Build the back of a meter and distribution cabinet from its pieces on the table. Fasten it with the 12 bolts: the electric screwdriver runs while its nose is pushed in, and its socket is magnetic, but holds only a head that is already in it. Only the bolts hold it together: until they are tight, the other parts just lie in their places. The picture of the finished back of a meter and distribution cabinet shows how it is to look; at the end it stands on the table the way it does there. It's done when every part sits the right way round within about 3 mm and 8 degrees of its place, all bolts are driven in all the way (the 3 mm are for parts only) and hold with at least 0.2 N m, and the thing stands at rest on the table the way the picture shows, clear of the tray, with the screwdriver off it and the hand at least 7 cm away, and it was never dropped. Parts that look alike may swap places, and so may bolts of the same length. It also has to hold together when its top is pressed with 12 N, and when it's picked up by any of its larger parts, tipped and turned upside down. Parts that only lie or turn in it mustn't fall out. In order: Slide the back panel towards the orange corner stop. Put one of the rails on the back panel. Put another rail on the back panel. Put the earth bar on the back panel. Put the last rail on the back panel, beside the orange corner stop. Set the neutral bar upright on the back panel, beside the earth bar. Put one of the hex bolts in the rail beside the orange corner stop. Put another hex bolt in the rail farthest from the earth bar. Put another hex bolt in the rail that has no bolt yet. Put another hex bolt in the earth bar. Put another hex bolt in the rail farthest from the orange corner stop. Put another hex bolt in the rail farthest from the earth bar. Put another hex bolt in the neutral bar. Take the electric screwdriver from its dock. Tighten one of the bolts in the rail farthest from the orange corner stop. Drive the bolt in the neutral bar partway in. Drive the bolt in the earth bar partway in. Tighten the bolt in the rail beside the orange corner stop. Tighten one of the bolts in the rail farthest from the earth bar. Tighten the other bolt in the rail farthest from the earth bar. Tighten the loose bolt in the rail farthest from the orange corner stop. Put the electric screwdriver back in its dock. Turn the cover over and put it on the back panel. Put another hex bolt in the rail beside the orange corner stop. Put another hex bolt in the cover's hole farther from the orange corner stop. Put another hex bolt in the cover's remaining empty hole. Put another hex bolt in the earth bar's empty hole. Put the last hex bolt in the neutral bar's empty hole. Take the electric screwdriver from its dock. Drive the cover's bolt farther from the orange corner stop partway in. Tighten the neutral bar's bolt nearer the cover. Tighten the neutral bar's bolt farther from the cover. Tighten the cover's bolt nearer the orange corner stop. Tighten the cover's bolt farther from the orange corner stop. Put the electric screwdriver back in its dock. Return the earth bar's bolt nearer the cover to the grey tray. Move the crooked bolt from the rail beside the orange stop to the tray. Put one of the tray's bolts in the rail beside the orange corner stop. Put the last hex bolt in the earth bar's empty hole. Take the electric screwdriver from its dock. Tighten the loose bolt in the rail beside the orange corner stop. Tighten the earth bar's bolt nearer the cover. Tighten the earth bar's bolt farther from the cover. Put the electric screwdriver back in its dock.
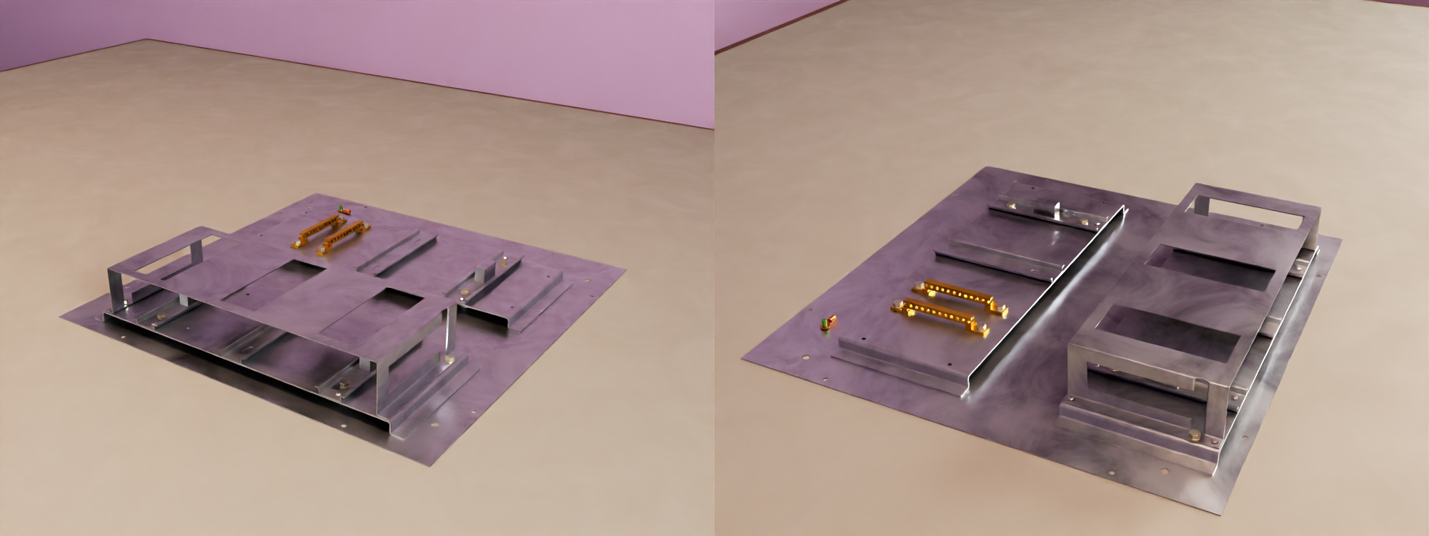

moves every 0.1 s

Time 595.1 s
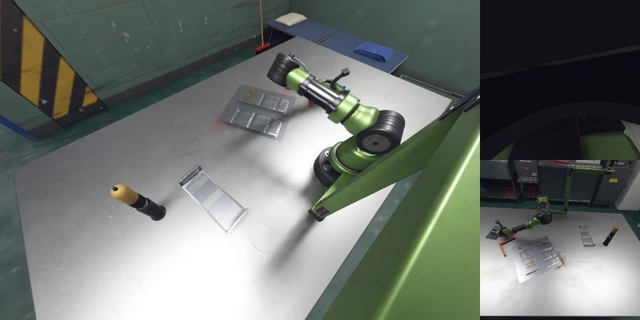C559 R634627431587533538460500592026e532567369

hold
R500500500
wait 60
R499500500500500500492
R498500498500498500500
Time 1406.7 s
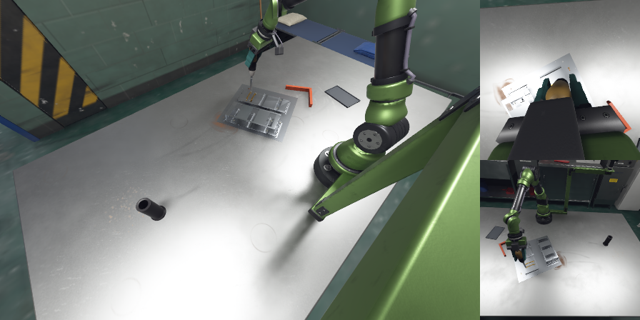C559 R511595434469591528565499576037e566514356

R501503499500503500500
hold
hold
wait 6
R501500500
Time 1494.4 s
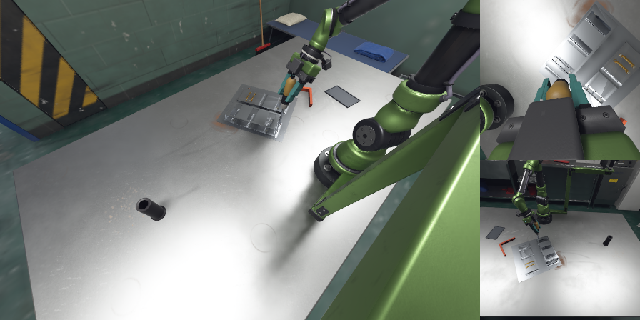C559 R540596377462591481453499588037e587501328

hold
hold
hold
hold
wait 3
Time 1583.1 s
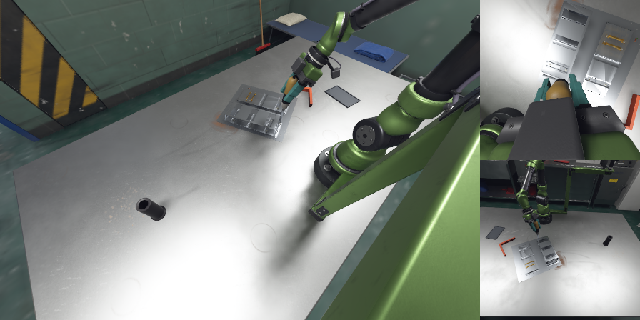C559 R541595378456590497489497599037e589501318

hold
hold
hold
hold
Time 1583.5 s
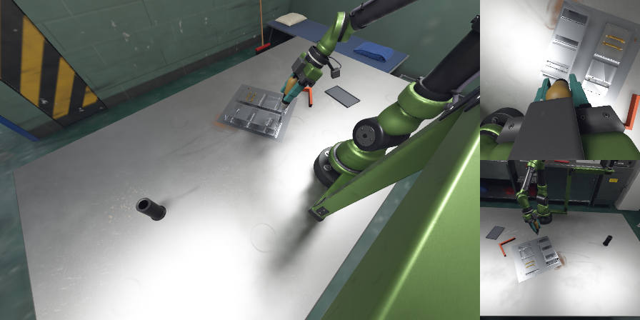C559 R541595378456590497489497599037e589501318

hold
hold
R500500500
R500501500
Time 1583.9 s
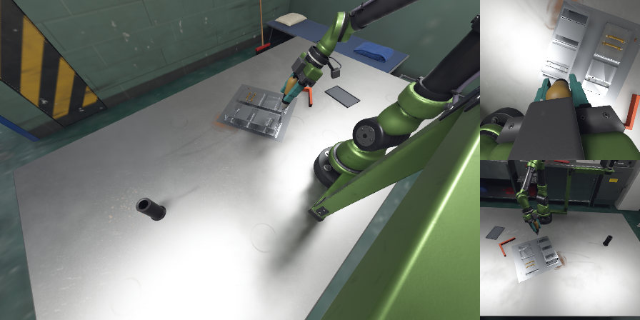C559 R541596378456590497489497599037e589501318

R500502500
hold
R500501499
R500501499
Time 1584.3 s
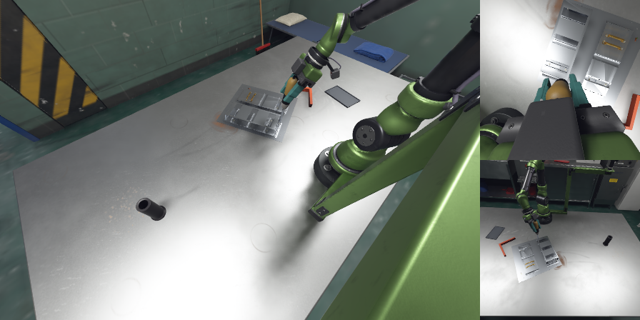C559 R541596378456590498489497599037e589501319

hold
R500500500
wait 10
R500501500
R500502500
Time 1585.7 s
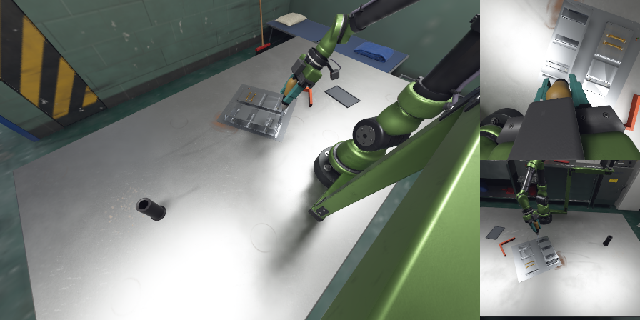C559 R541596377456590497489497599037e589501319

R500503500
R500505500
R500506500
hold
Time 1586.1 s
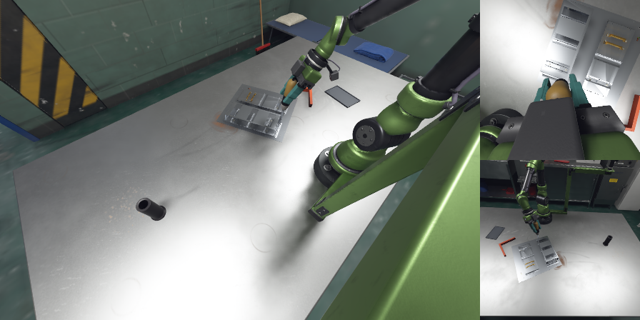C559 R541597378456590497489497599037e589501320

hold
hold
hold
R499504500
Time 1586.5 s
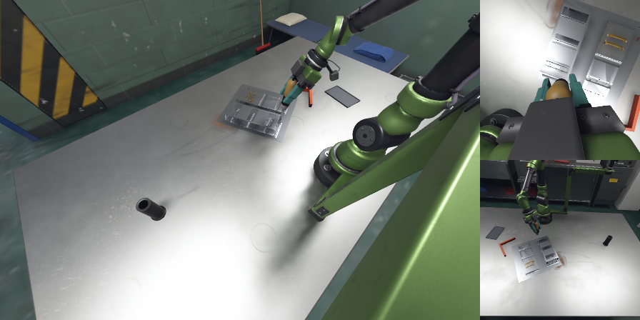C559 R541597378456590497489498599037e589501320

hold
hold
hold
R500504500
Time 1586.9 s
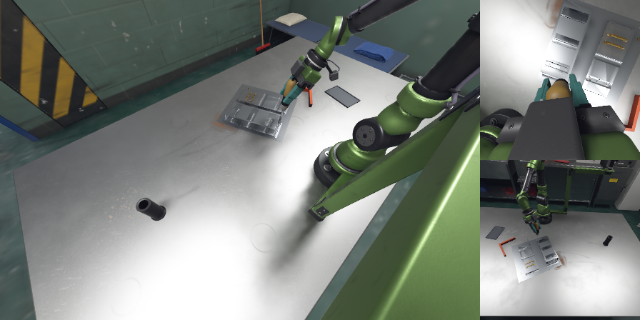C559 R541598378456590497489498599037e589501320

R500504499
R500504499
hold
hold
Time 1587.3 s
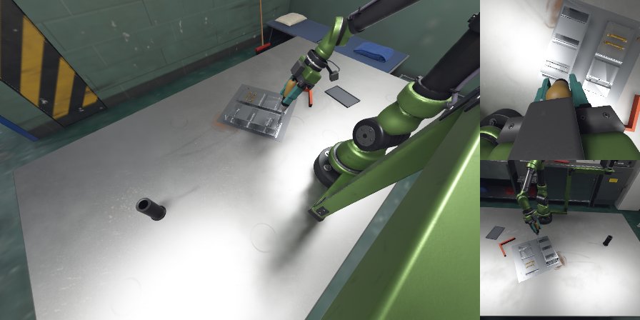C559 R541598377456590497489497599037e589501320

hold
R500504500
hold
hold
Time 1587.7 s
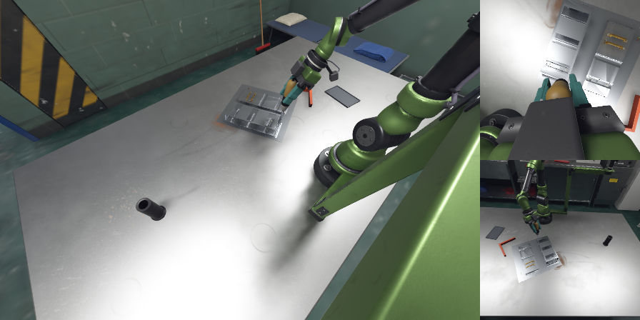C559 R541598378456590497489497599037e589501320

hold
hold
hold
hold
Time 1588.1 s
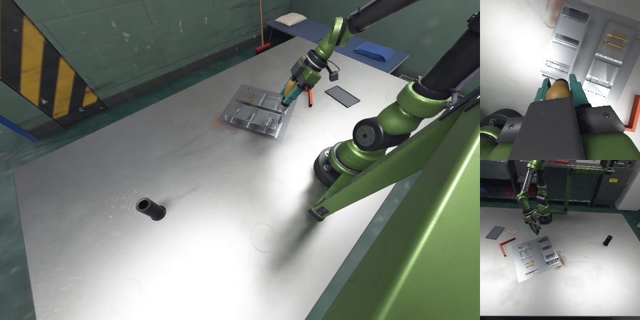C559 R541598378456590497489498599037e589501320

hold
R500504500
hold
hold
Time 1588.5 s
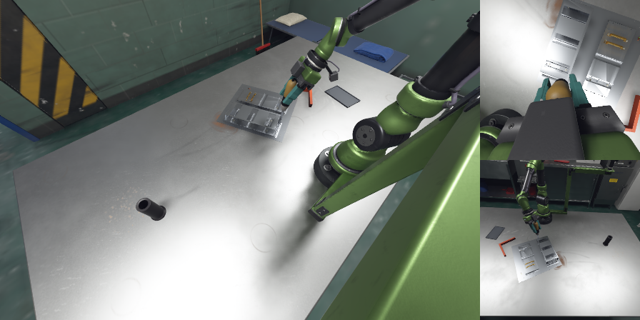C559 R541598378456590497489498599037e589501320

R499504499
hold
hold
hold
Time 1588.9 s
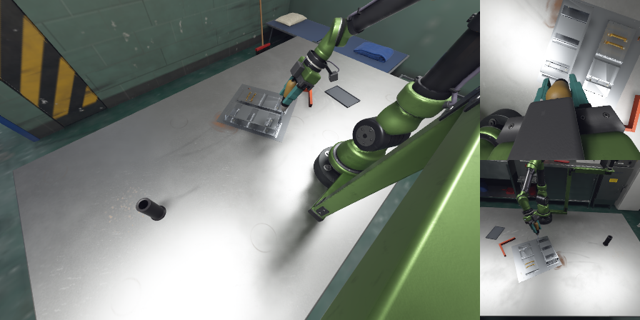C559 R541598377456590497489497599037e589501320

R500503500
hold
hold
hold
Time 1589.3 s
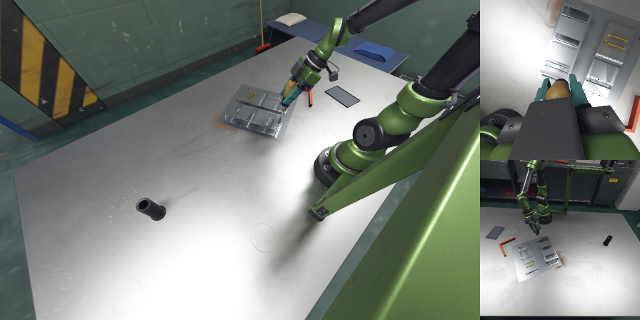C559 R541598377456590497488497599037e589501320

hold
hold
hold
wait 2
R500502500
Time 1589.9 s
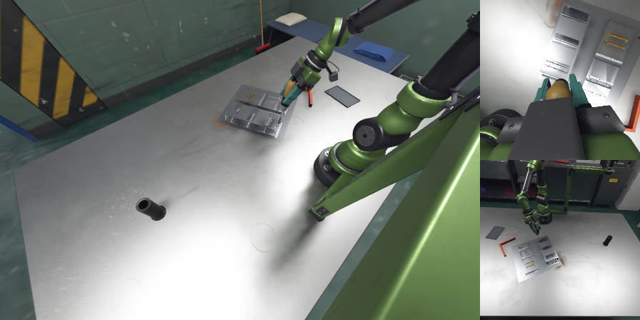C559 R541598378456590497489497599037e589501320

R500500500
R500499500
R500499500
R499499500
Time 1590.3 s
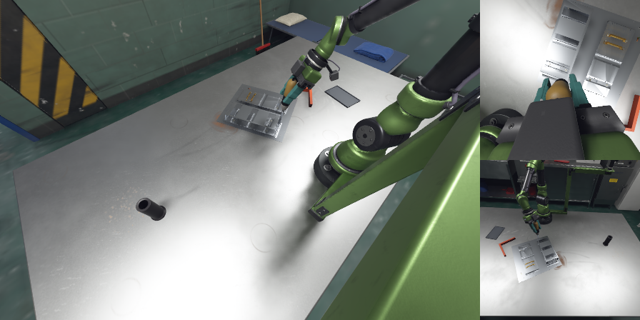C559 R541597378456590497489497599037e589501320

R499499500
R499498500
R500497500
hold
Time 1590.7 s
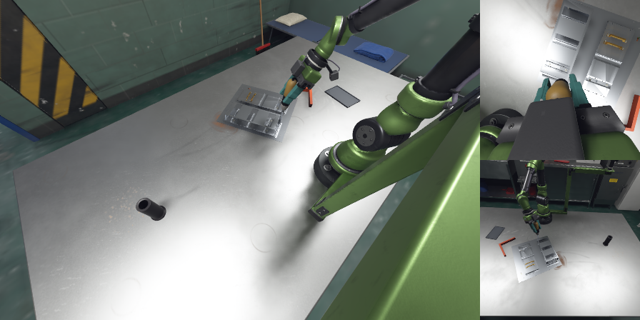C559 R541597377456590498489497599037e589501319

R500496501
R500495501
R500494500
R501493499
